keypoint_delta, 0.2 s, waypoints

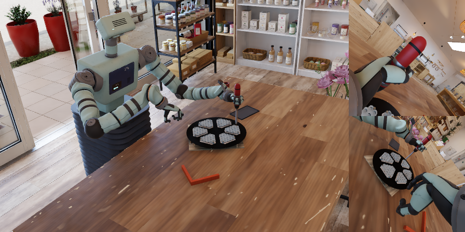R -60 842 1476, 0 100 0, 97 0 22, 18, tips 14 18 91, 14 60 92, 5 36 62. L 244 812 1571, -30 -4 -95, -95 2 30, 0, tips 30 -55 85, 17 -30 60, 5 -29 59. Base. Camera 1007, -3 48 88, 100 7 0

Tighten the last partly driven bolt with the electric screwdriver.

R500500500496500500505500502t500500500m500500499 L478492521497502501497502500t498496498i502492487m500491489 B501499500
